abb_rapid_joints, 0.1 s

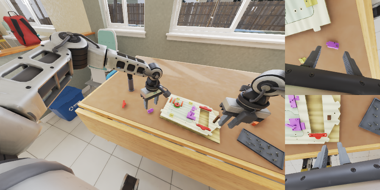R joints 99 51 -106 104 -86 80 50, 440 -231 112, 0 0 -100, 4 -100 0, 26. L joints 99 24 -117 86 -80 68 -70, 484 106 63, 0 0 -100, -78 62 0, 58. Torso joints 350. Base. Head 20 42. Camera 119 28 470, 70 25 -67, 34 -94 0
T_ROB_R: MoveAbsJ [99.3,51.2,-106.4,104.3,-86.5,79.7,49.7], vmax, fine, tool0;
T_ROB_R: g_MoveTo 26.0;
T_ROB_L: MoveAbsJ [98.8,23.7,-116.8,86.2,-79.6,67.8,-69.7], vmax, fine, tool0;
T_ROB_L: g_MoveTo 57.9;
Set_torso [350.1];
Set_base [0.0,0.0,0.0];
Set_head [19.6,41.9];

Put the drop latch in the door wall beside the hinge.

T_ROB_L: MoveAbsJ [97.6,22.9,-117.5,85.5,-80.8,66.9,-69.3], vmax, fine, tool0;
T_ROB_L: g_MoveTo 52.9;
